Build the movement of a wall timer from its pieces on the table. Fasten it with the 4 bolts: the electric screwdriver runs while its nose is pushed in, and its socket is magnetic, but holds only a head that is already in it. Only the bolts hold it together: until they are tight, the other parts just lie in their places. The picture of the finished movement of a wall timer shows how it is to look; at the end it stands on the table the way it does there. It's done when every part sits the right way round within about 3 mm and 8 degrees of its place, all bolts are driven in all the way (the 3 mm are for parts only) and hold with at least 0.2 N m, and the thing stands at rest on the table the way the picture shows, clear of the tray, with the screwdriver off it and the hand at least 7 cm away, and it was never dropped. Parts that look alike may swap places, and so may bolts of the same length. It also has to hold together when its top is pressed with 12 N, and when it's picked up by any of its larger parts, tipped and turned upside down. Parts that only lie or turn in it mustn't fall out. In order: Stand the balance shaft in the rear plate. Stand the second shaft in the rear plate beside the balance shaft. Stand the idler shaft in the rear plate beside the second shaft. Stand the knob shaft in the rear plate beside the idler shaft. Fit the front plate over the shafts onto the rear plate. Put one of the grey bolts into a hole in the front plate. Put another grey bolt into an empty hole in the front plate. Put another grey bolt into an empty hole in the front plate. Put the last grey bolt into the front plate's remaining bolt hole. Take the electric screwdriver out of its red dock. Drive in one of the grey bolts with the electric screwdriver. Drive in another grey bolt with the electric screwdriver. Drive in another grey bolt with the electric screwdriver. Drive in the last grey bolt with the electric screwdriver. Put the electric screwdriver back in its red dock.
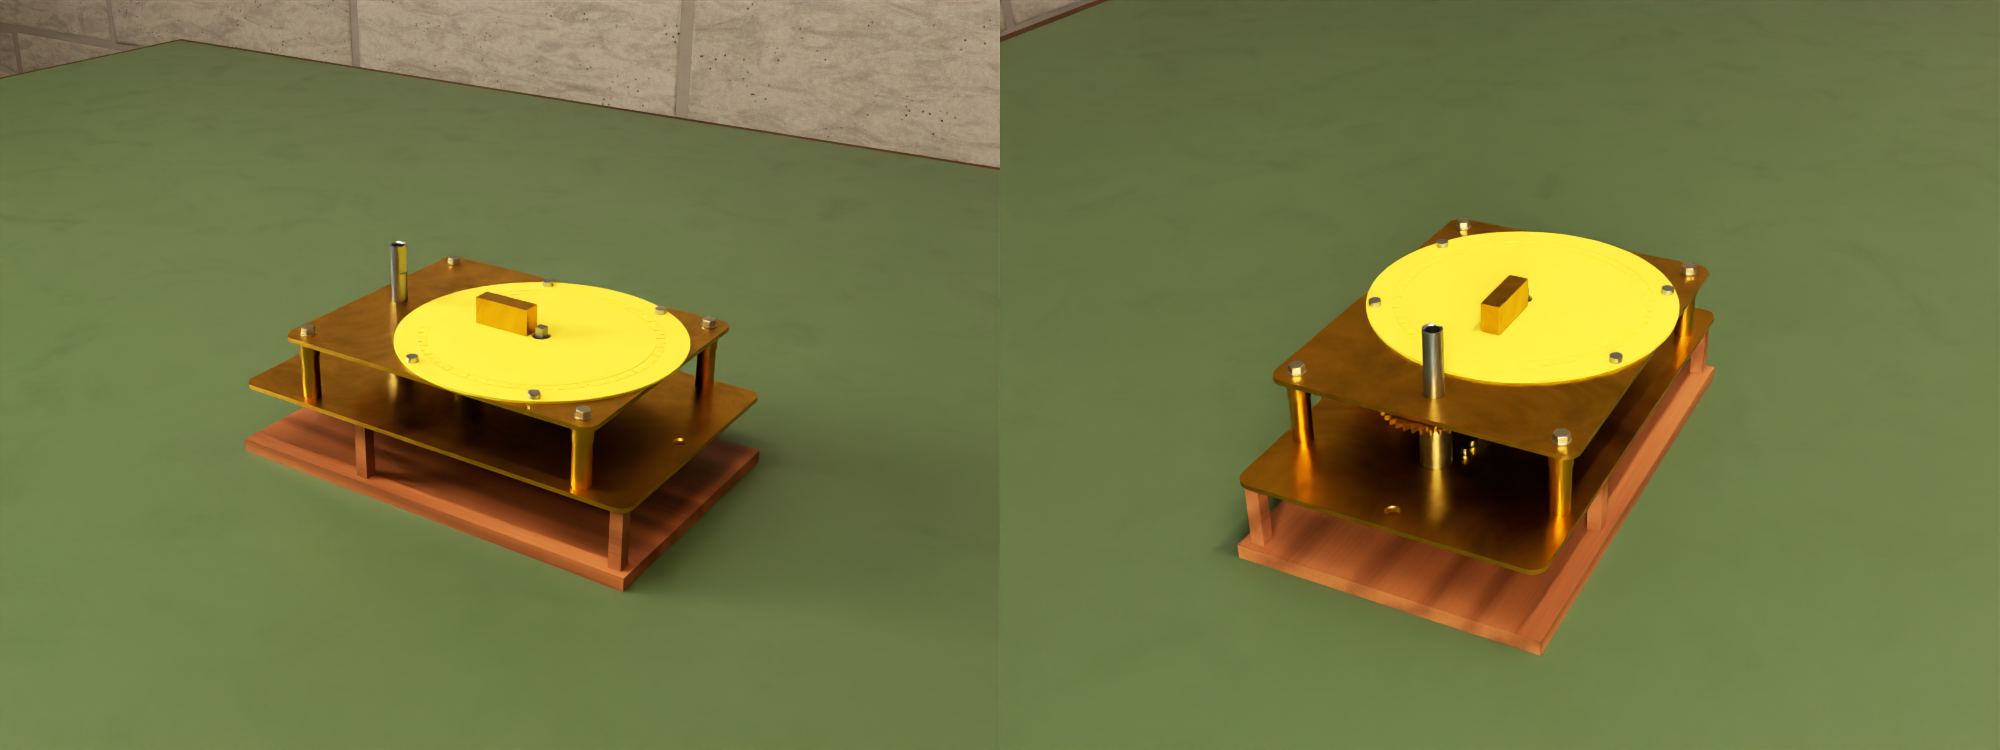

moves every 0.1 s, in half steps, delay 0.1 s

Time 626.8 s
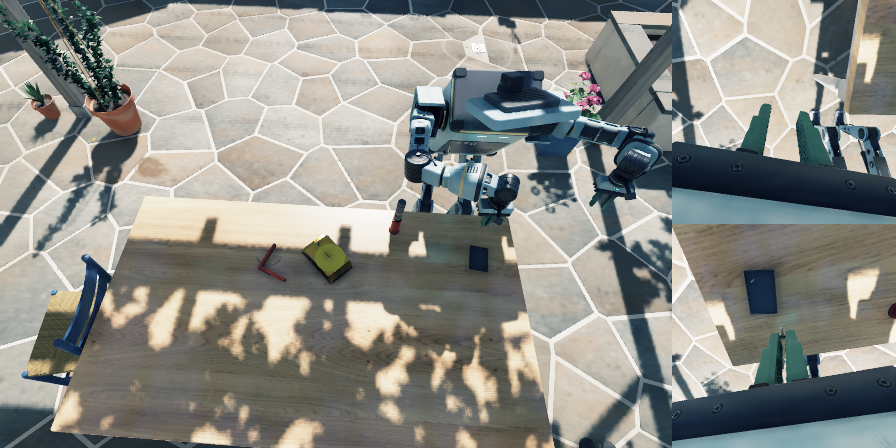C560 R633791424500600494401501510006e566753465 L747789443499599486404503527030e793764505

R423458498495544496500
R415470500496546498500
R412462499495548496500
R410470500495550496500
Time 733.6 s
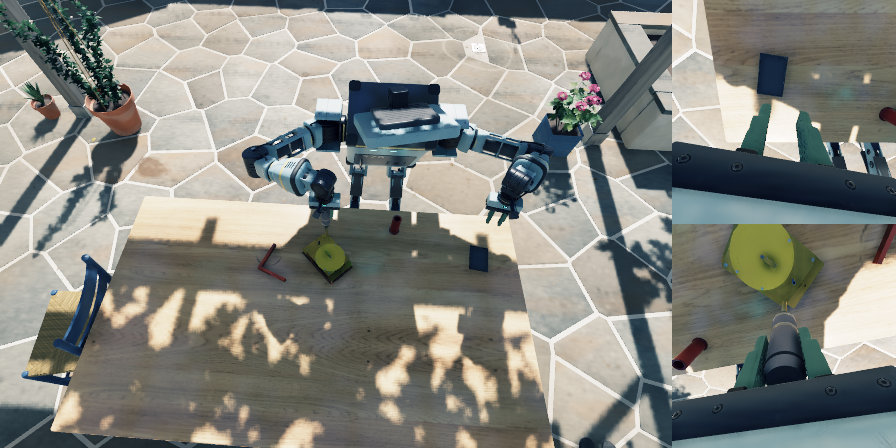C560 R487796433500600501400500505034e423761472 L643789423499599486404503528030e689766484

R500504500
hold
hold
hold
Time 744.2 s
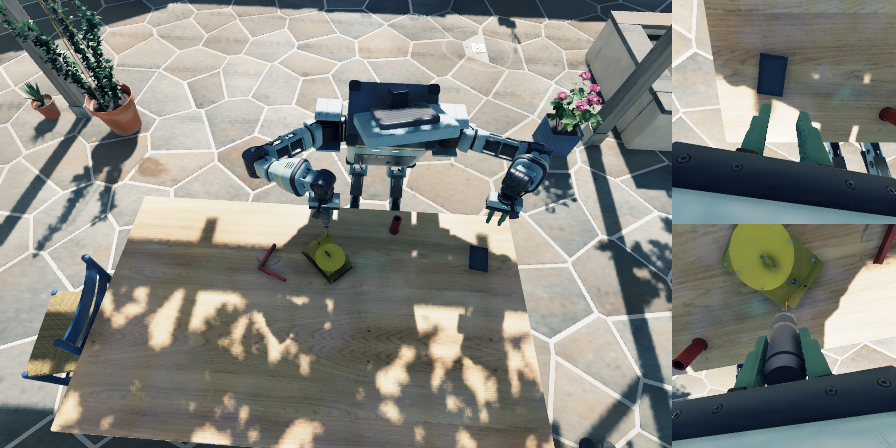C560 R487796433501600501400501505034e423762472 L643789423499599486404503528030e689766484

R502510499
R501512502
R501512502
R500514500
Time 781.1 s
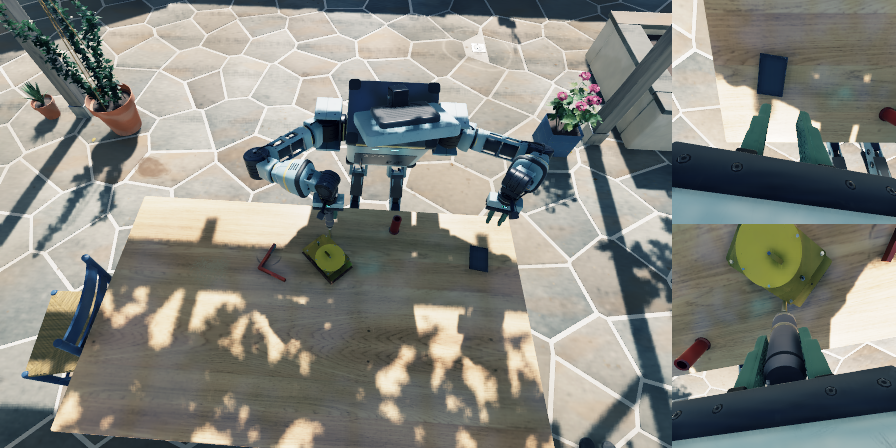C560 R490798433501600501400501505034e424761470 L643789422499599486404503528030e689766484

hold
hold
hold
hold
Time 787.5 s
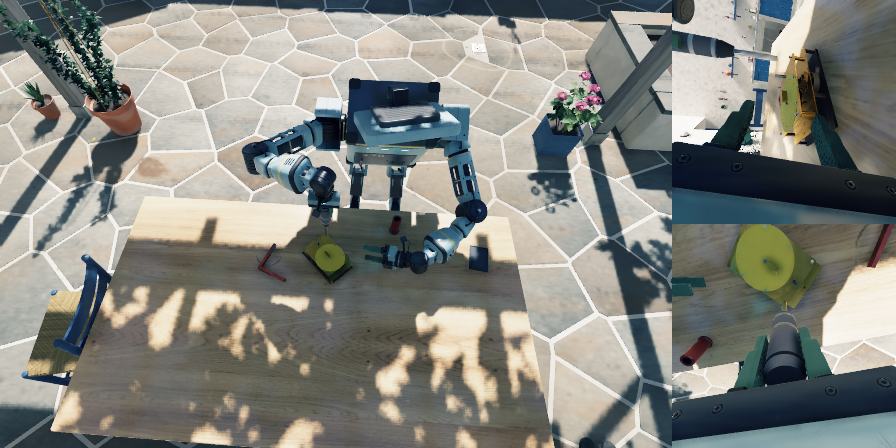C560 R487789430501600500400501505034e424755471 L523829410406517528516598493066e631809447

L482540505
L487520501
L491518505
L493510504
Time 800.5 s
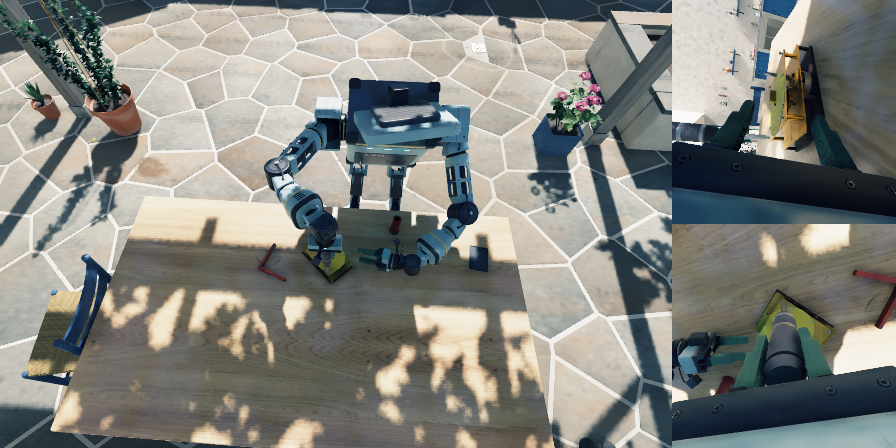C560 R488796390501600501400501505034e446757453 L520836412405517527516599495066e627814449

R503502501
R503504501
R503504501
R502506499
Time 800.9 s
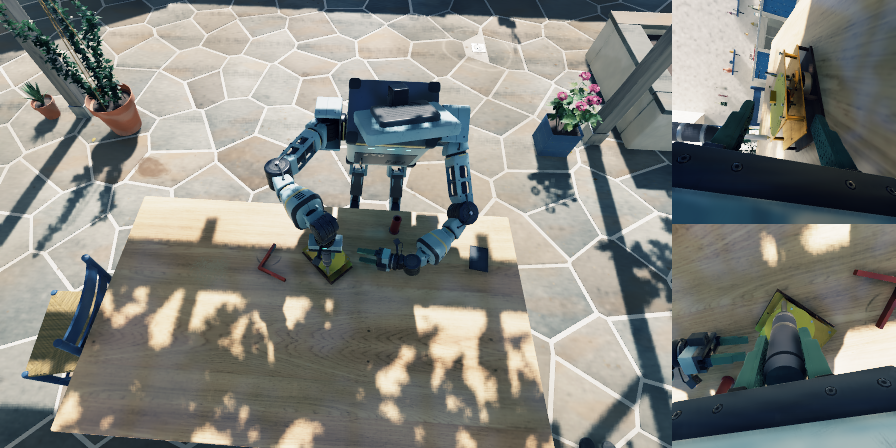C560 R489796390501600501400501505034e446757453 L520836412405517527516599495066e627814449

R502508499
R502508499
R500508500
R498508501
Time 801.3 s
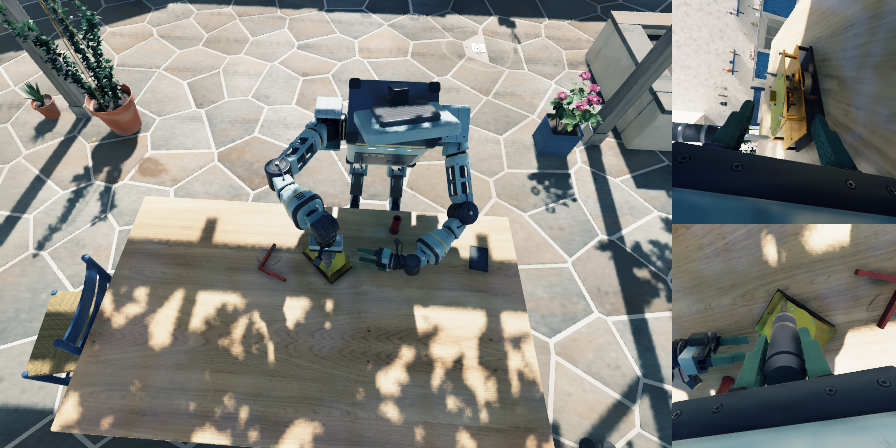C560 R489797390501600501400501505034e446757453 L520836412405517527516599495066e627814449

R500510500
hold
R500510500
hold
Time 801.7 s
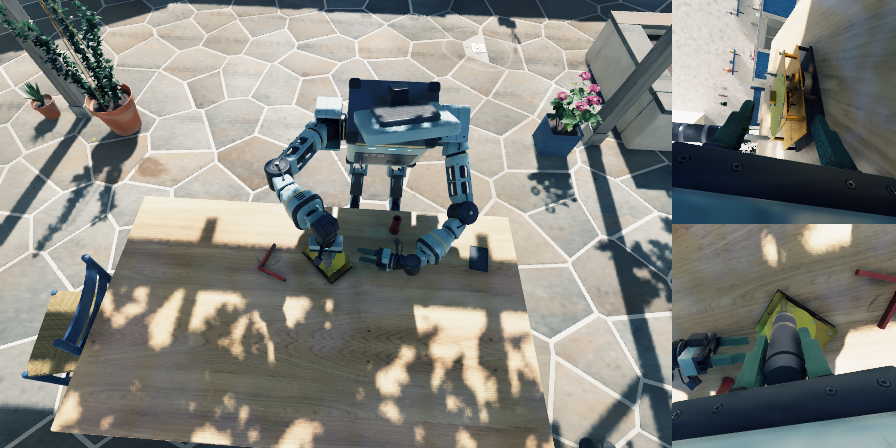C560 R489797390501600500400501505034e446757453 L520836412405517527516599495066e627814449

R500508500
hold
R498508501
R497508499
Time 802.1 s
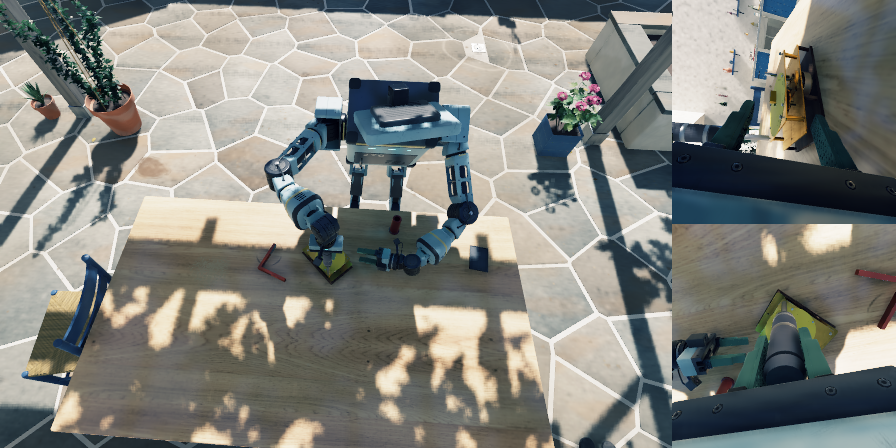C560 R489797390501600500400501506034e445758453 L520836412405517527516599495066e627814449

hold
R499508498
hold
R502508499
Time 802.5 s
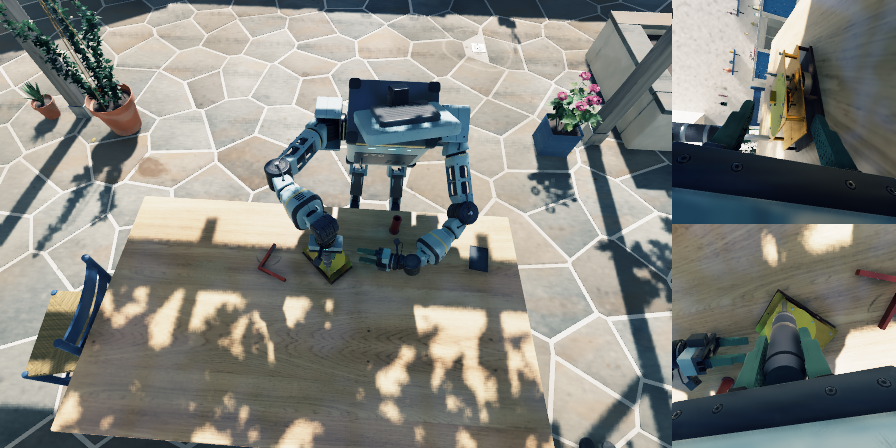C560 R489798390501600501400501505034e446758453 L520836412405517527516599495066e627814449

hold
hold
R499508498
hold
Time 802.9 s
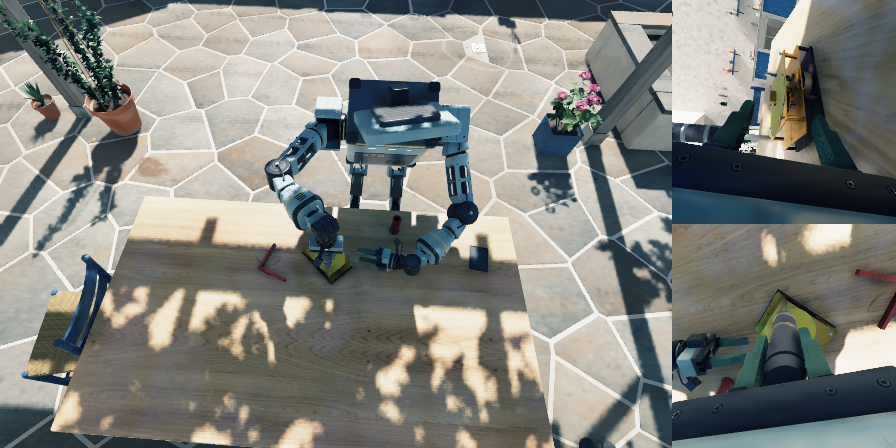C560 R489798390501600501400501505034e446758453 L520836412405517527516599495066e627814449

hold
R498508501
R498510501
hold
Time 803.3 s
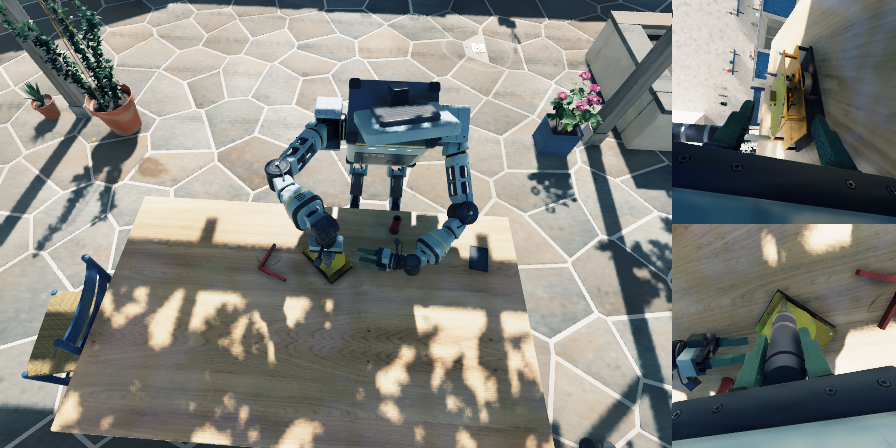C560 R489798390501600501400501505034e445758453 L520836412405517527516599495066e627814449

hold
R500508500
hold
hold
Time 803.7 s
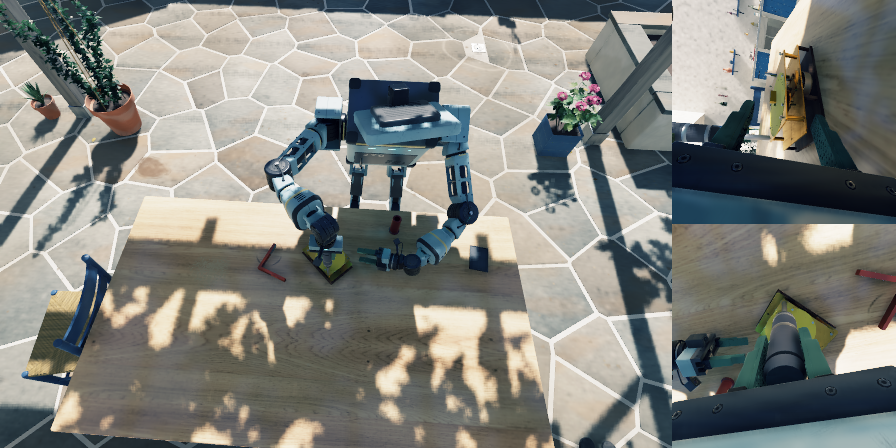C560 R489798390501600500400501506034e445758453 L520836412405517527516599495066e627814449

hold
hold
hold
R500510500
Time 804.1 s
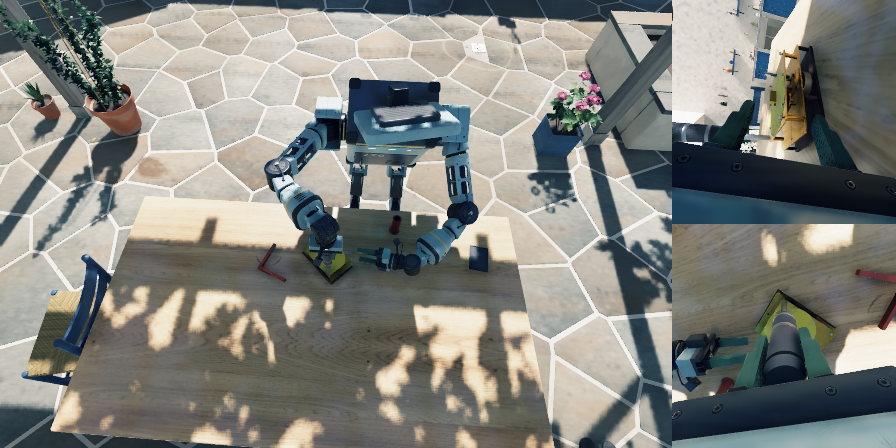C560 R489798390501600500400501506034e445758453 L520836412405517527516599495066e627814449

hold
hold
hold
R497508499
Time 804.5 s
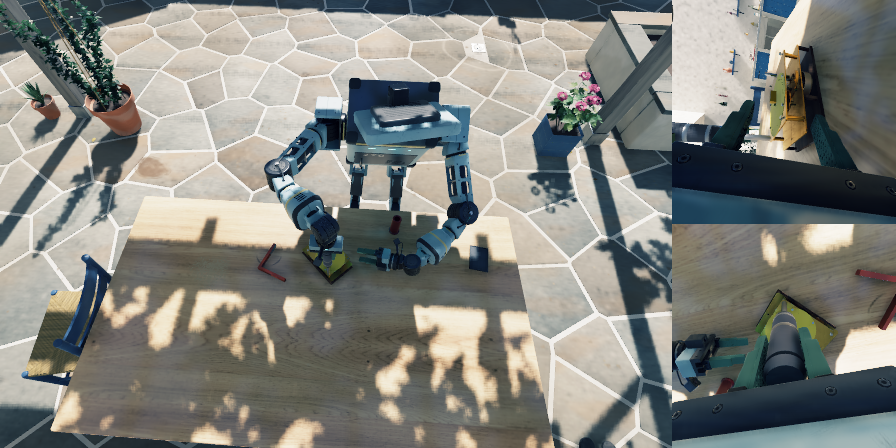C560 R489798390501600500400501506034e445758453 L520836412405517527516599495066e627814449

R497510499
hold
hold
hold
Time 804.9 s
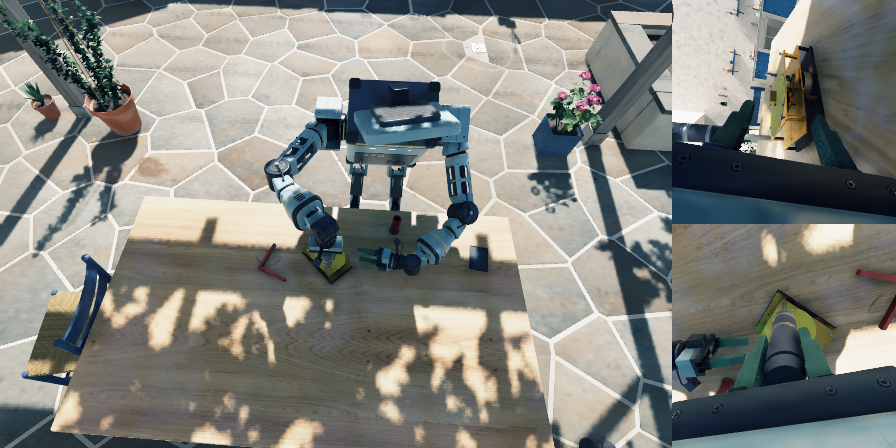C560 R489799390501600500400501505034e445758453 L520836412405517527516599495066e627814449

R500508500
hold
hold
hold
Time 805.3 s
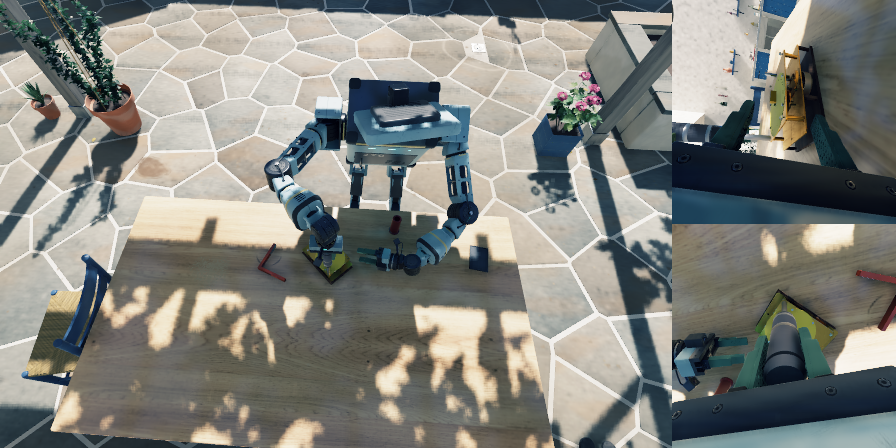C560 R489798390501600500400501505034e445758453 L520836412405517527516599495066e627814449

hold
hold
hold
hold
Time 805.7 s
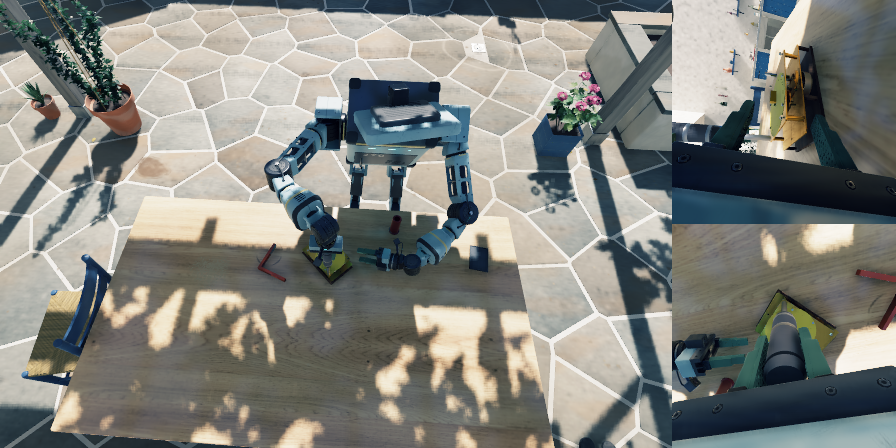C560 R489798390501600500400501505034e445758453 L520836412405517527516599495066e627814449

hold
hold
hold
hold
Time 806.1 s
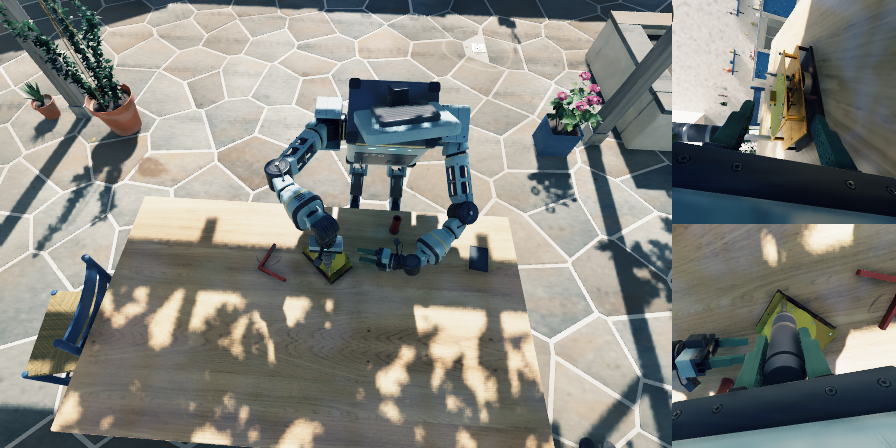C560 R489798390501600500400501505034e445758453 L520836412405517527516599495066e627814449

hold
hold
hold
hold
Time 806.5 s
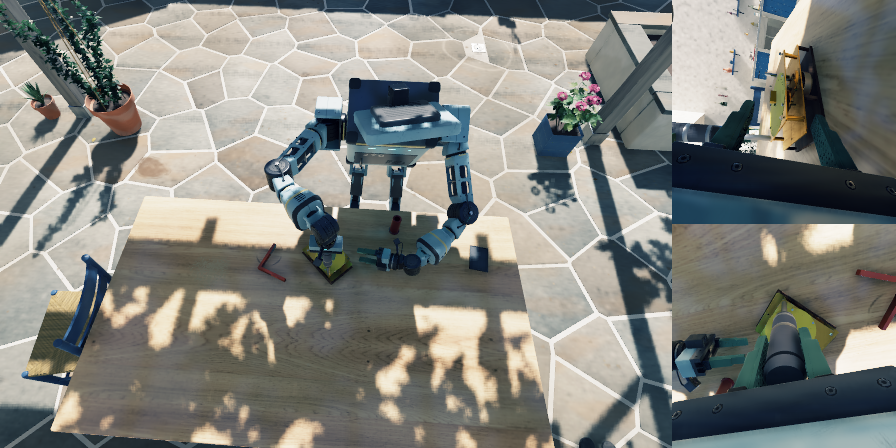C560 R489798390501600500400501505034e445758453 L520836412405517527516599495066e627814449

hold
hold
hold
hold
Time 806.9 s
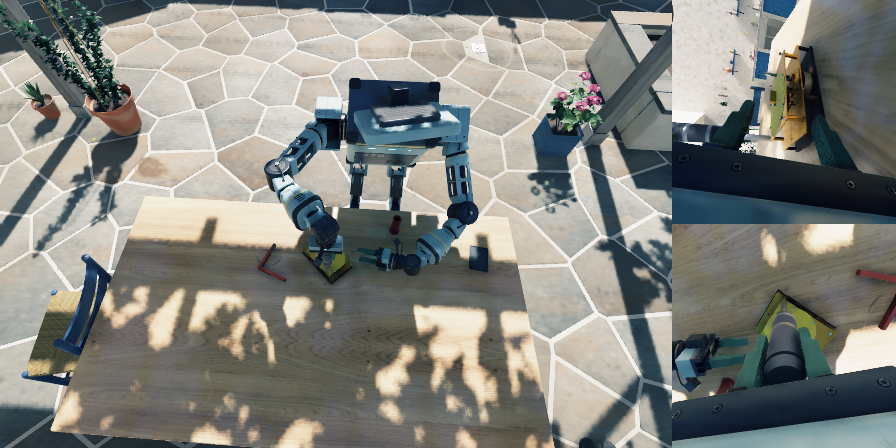C560 R489798390501600500400501505034e445758453 L520836412405517527516599495066e627814449

hold
hold
hold
hold
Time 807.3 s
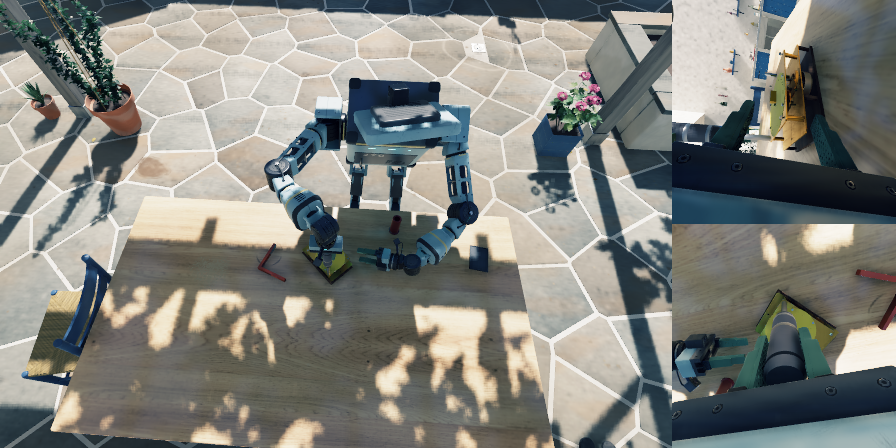C560 R489798390501600500400501505034e445758453 L520836412405517527516599495066e627814449

hold
hold
hold
hold
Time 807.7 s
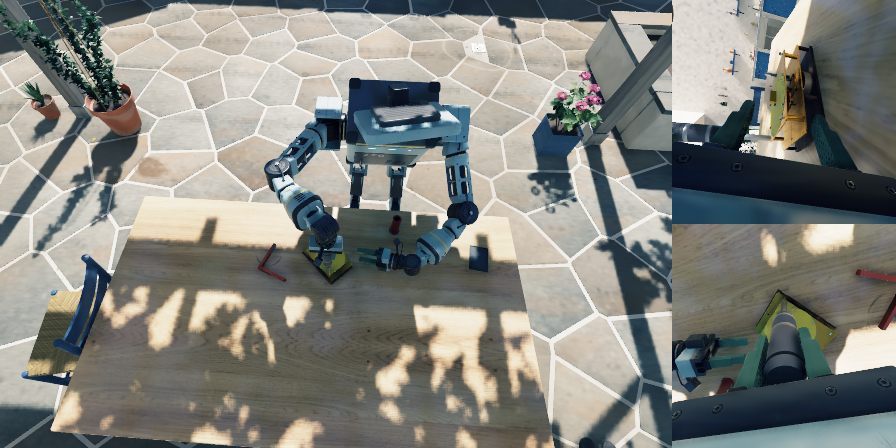C560 R489798390501600500400501505034e445758453 L520836412405517527516599495066e627814449

hold
hold
hold
hold
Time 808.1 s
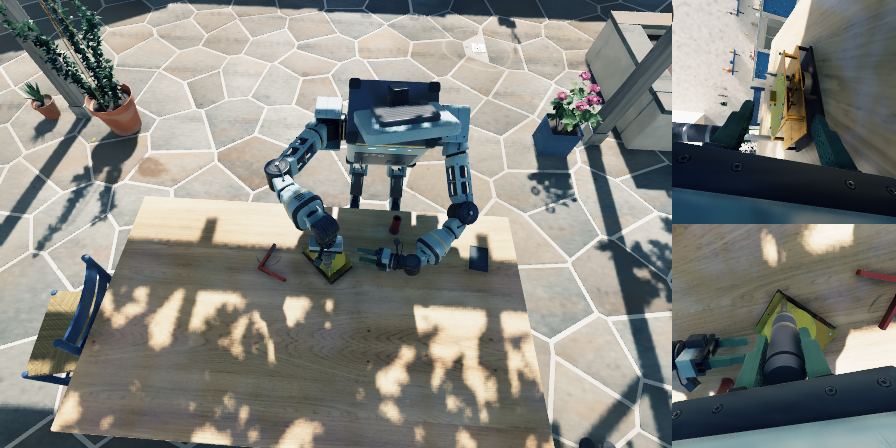C560 R489798390501600500400501505034e445758453 L520836412405517527516599495066e627814449

hold
hold
hold
hold
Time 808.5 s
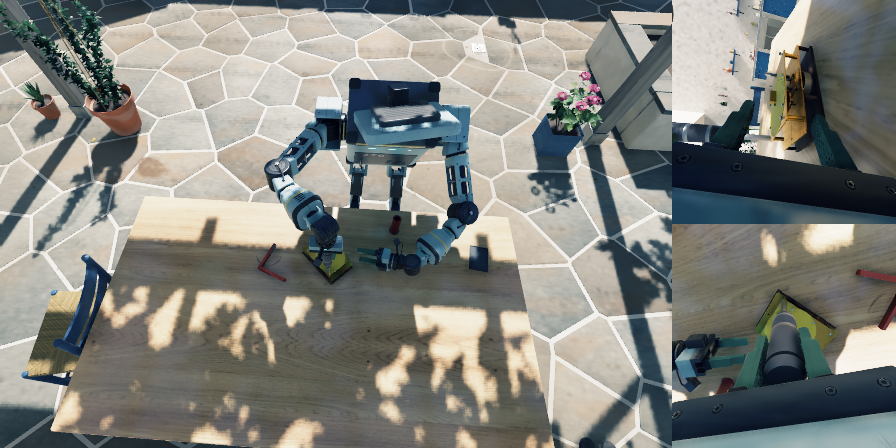C560 R489798390501600500400501505034e445758453 L520836412405517527516599495066e627814449

hold
hold
hold
hold
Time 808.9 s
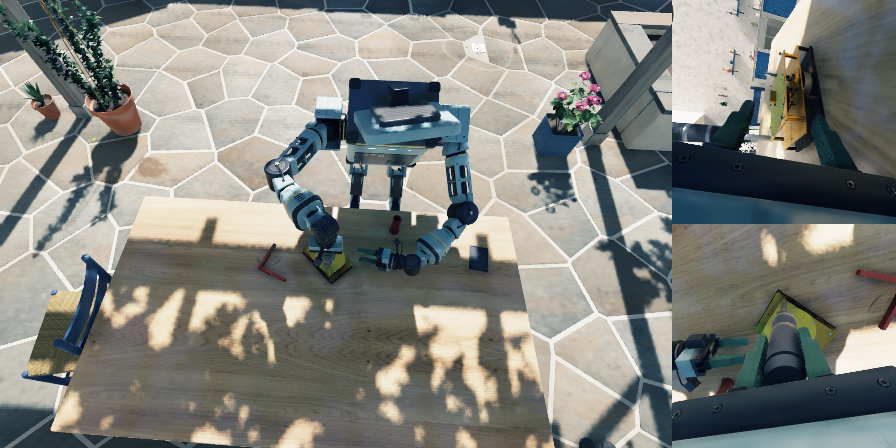C560 R489798390501600500400501505034e445758453 L520836412405517527516599495066e627814449

hold
hold
hold
hold
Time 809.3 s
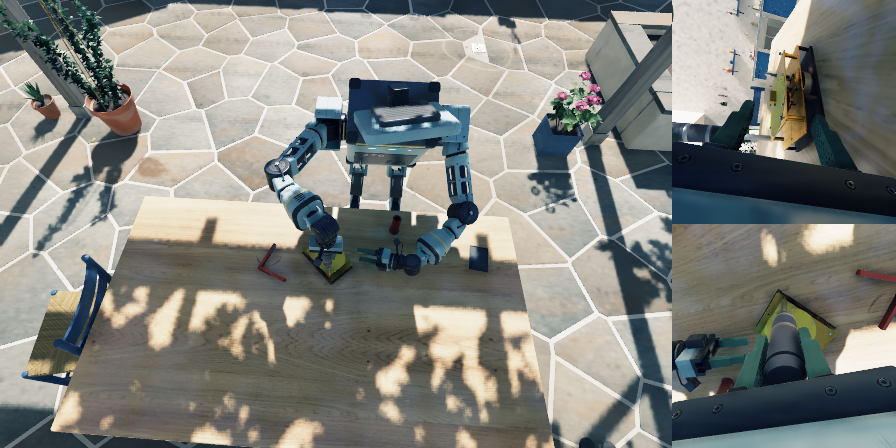C560 R489798390501600500400501505034e445758453 L520836412405517527516599495066e627814449

hold
hold
hold
hold
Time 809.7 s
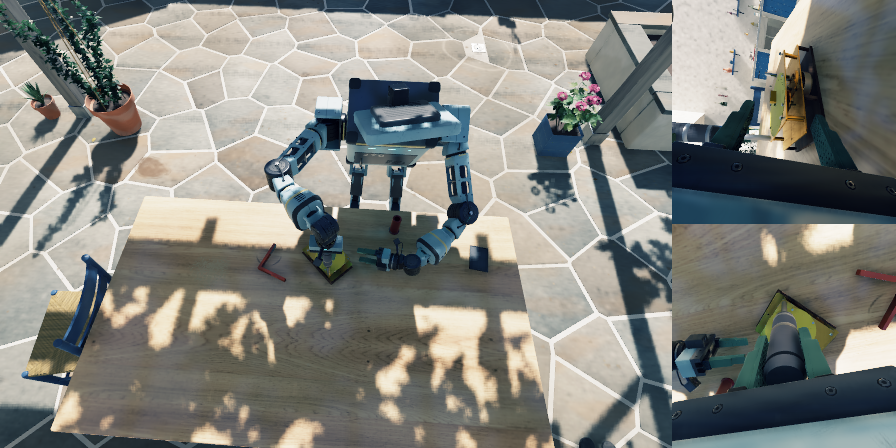C560 R489798390501600500400501505034e445758453 L520836412405517527516599495066e627814449

hold
hold
hold
hold
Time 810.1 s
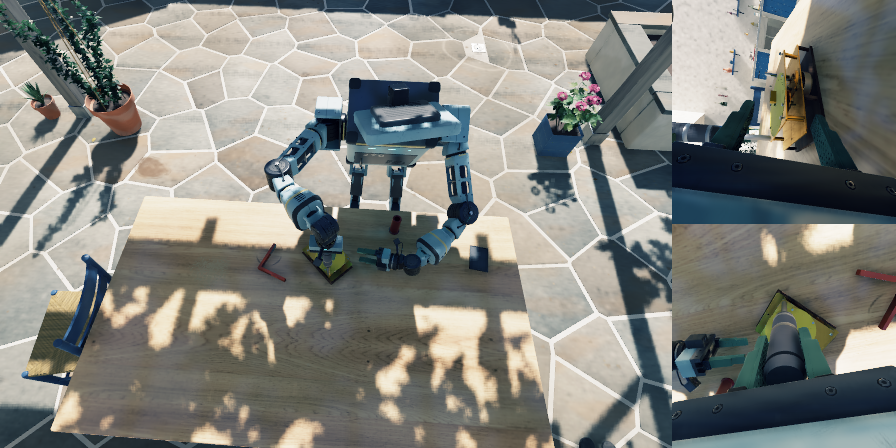C560 R489798390501600500400501505034e445758453 L520836412405517527516599495066e627814449

R500504500
R498500501
R498498501
R498494501
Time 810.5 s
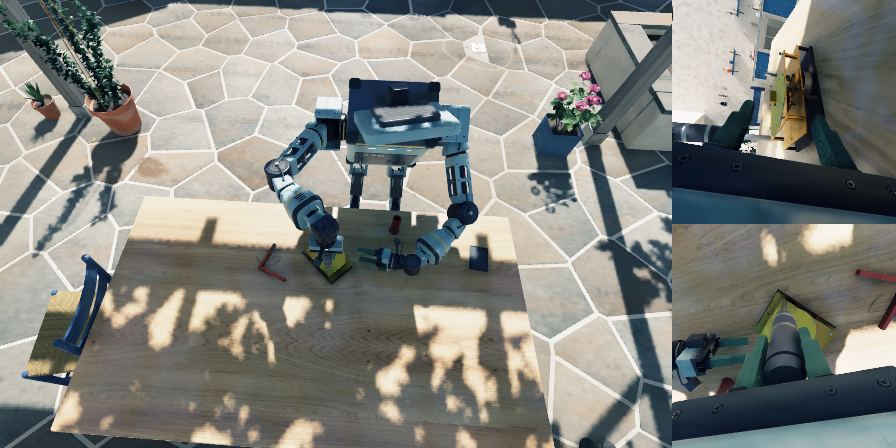C560 R489798390501600500400501505034e445758453 L520836412405517527516599495066e627814449

R498488501
R497478502
R493468508
R486472520
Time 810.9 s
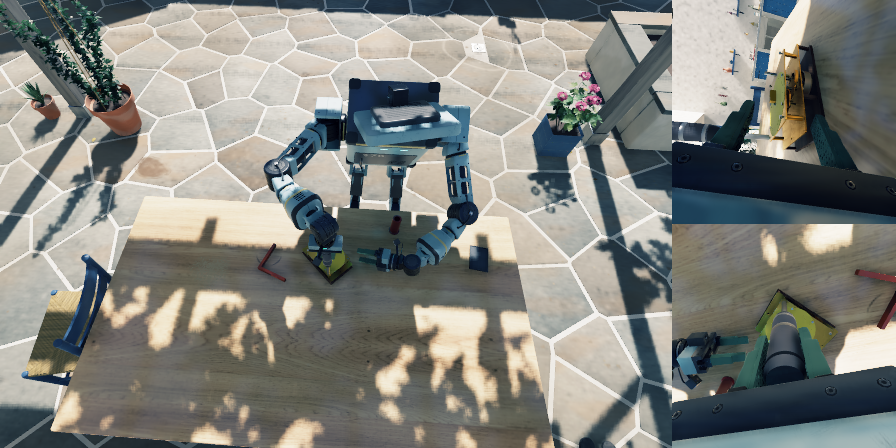C560 R488795390501600501400501506034e445756454 L520836412405517527516599495066e627814449

R472478532
R458482544
R452486553
R448490557
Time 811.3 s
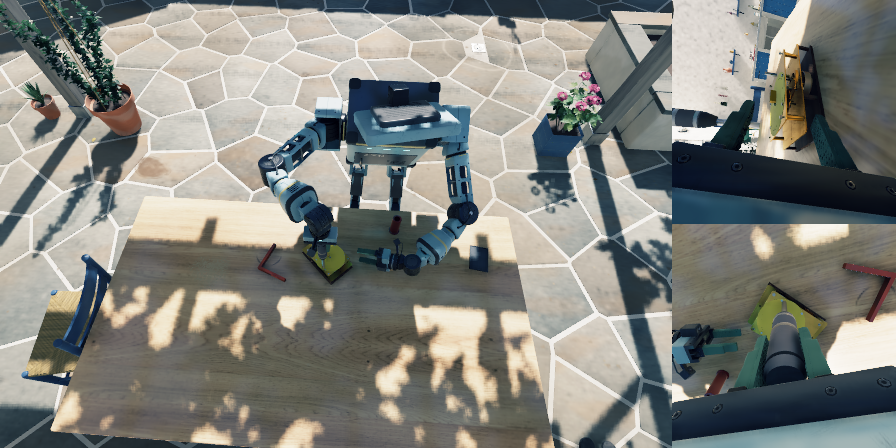C560 R481791398501600500400501505034e435756460 L520836412405517527516599495066e627814449

R448492557
R453496554
R462502547e458502544
R471508535 Le501504497
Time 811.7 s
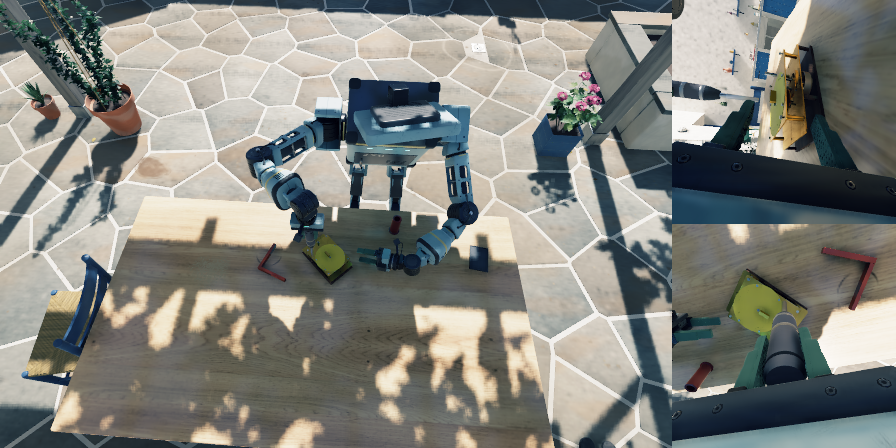C560 R471790410501600500400501505034e424757471 L520836412405517527516599495066e627814449

R481510520e481504523
R490512510 Le503506498
R497502502
R499506503
